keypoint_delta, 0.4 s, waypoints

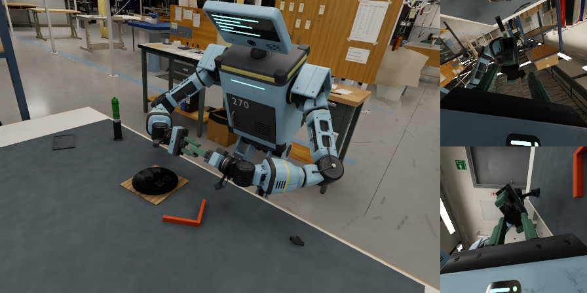R -45 516 931, 78 0 -62, -16 96 -21, 33. L -34 511 916, -80 -2 61, -48 -59 -65, 62. Base. Camera 1466, 4 47 88, 100 -10 0

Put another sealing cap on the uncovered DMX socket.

R492495498497551494504487508 L569445455504566522518596466
